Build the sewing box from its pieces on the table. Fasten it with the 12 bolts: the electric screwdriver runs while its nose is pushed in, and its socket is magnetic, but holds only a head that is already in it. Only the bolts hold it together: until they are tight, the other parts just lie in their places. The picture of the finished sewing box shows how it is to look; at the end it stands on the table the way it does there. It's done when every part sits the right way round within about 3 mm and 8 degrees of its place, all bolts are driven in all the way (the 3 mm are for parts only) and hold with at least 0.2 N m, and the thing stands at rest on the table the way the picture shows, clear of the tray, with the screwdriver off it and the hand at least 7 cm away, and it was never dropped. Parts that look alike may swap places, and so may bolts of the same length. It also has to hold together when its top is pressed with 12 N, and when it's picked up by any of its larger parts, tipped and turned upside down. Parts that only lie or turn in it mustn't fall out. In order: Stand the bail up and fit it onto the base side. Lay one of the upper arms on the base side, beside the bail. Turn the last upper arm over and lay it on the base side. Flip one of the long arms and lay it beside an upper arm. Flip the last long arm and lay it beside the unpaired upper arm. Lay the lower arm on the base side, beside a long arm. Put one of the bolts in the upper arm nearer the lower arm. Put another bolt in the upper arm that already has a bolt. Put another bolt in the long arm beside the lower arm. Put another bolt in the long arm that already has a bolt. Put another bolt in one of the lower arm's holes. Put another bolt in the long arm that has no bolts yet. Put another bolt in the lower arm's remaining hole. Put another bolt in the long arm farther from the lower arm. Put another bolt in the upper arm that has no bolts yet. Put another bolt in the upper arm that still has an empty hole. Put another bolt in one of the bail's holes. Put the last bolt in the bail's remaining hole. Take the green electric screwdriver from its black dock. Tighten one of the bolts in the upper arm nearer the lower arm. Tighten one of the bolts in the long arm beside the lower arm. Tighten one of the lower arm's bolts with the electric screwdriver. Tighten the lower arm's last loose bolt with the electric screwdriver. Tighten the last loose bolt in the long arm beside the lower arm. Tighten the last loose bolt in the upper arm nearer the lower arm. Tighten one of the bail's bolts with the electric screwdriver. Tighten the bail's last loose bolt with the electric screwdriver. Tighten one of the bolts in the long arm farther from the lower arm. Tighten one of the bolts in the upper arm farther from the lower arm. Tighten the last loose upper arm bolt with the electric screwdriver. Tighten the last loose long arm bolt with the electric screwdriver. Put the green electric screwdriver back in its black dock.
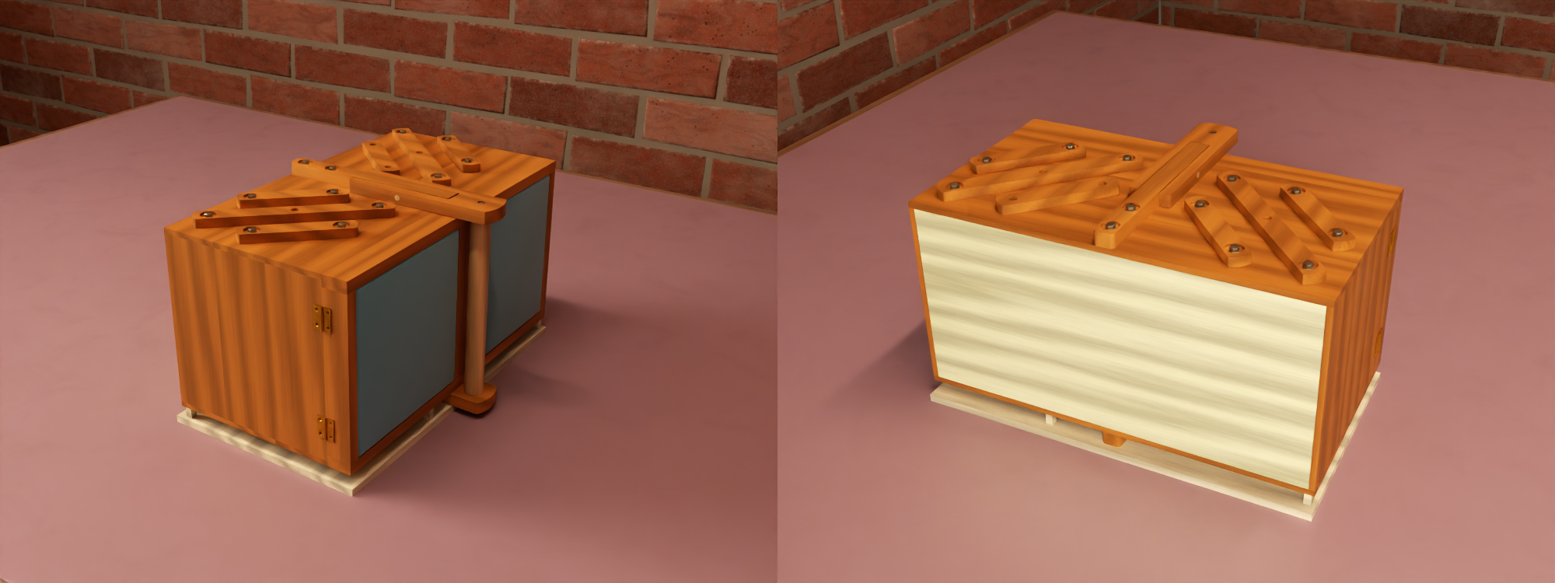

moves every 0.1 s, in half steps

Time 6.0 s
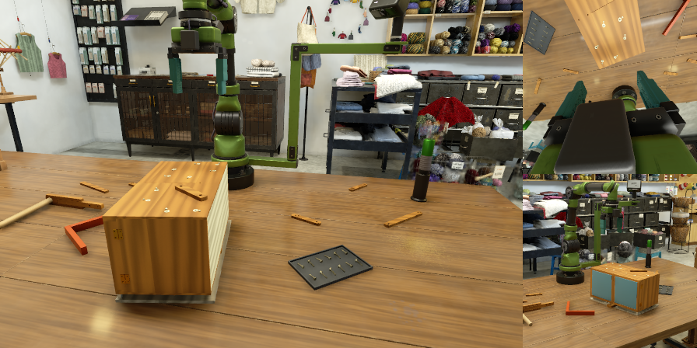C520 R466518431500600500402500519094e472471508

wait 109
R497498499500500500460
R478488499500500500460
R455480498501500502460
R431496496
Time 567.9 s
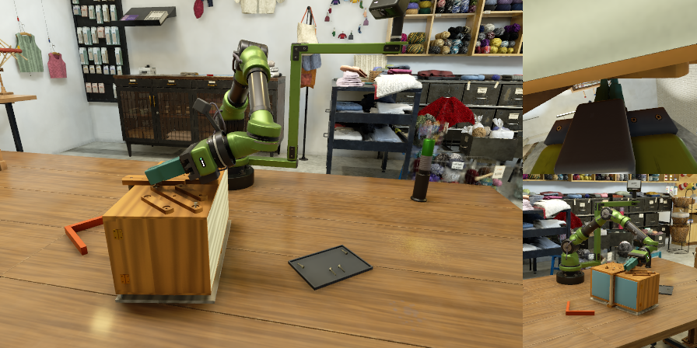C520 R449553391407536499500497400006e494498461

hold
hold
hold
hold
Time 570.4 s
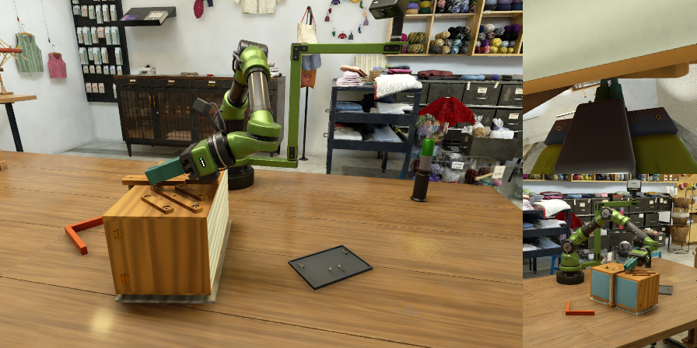C520 R449553391407536499500497400006e494498461

hold
hold
hold
hold
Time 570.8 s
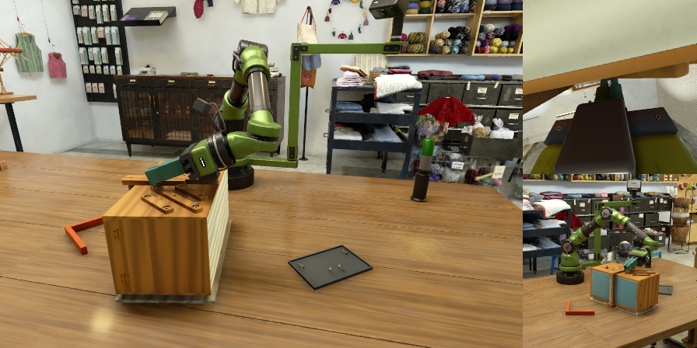C520 R449553391407536499500497400006e494498461

hold
hold
hold
hold
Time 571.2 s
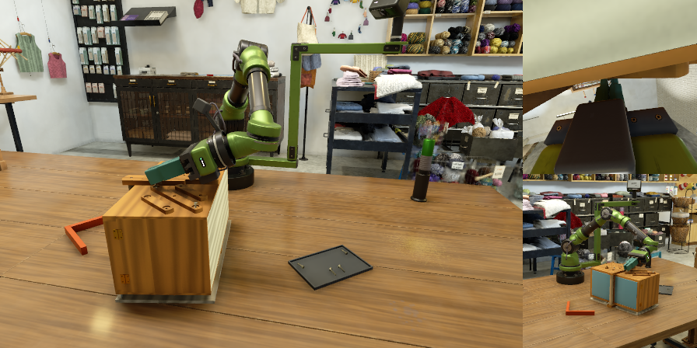C520 R449553391407536499500497400006e494498461

hold
hold
hold
hold
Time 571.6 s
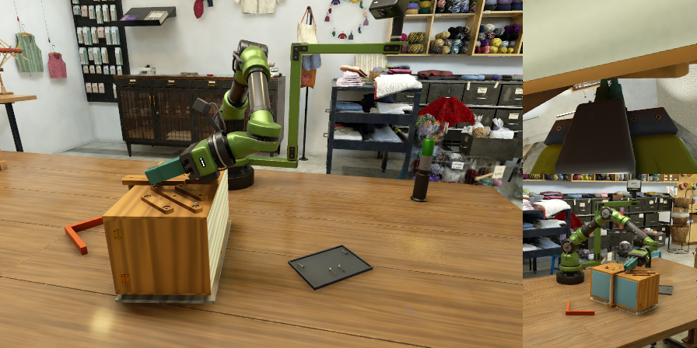C520 R449553391407536499500497400006e494498461

hold
hold
hold
hold
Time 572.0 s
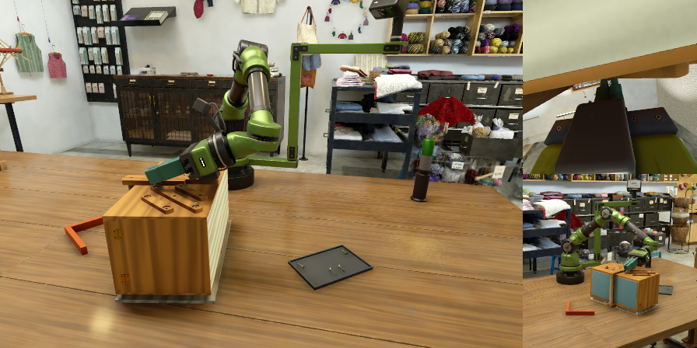C520 R449553391407536499500497400006e494498461

hold
hold
hold
hold
